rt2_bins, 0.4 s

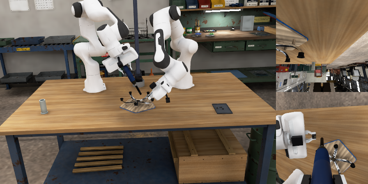R 584 -65 1067, 0 44 -90, 0 -90 -44, 31. L 581 67 889, 0 -76 -66, 100 -1 1, 3. Camera 2078 5 1493, -93 -1 -36, 1 100 -4

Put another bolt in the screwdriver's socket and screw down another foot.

0 128 128 128 128 128 128 255 130 108 127 126 129 129 254
